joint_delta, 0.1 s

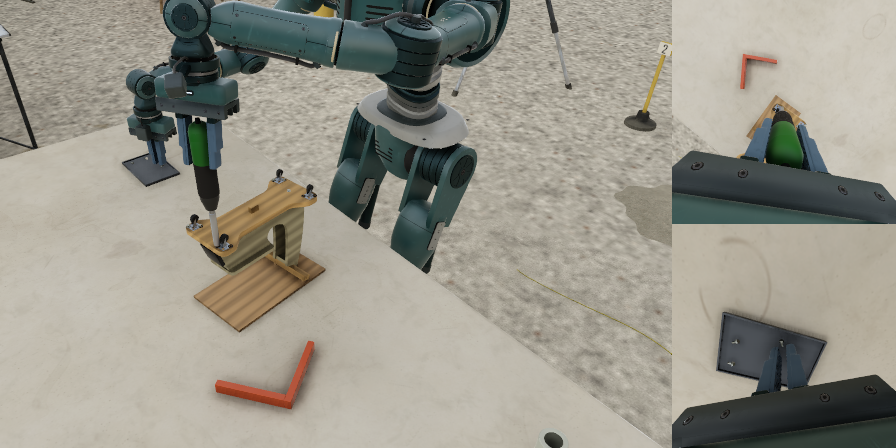R joints 22 36 -15 76 39 -93 -29, 461 -404 31, -1 0 -100, -53 85 0, 9. L joints 97 27 -84 67 -96 99 -107, 592 195 355, 12 9 -99, 56 -83 -1, 34. Torso joints 454. Base. Camera 899 927 800, -49 -64 -60, -79 61 0

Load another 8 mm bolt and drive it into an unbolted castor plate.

R502499499498499500500501 L494499499496502497497466 B500500500
